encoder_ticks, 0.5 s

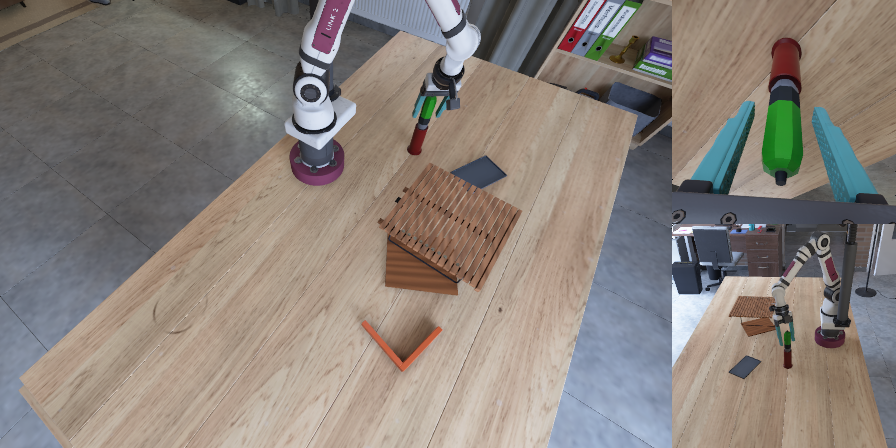R joints -34 15 122 10 53 -123, 226 232 153, -16 23 -96, -81 -58 0, 56. Camera 410 -489 725, -28 41 -87, 82 57 0
1667,2220,3439,2156,2651,644,56

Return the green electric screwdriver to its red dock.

1711,2126,3360,2038,2861,618,56
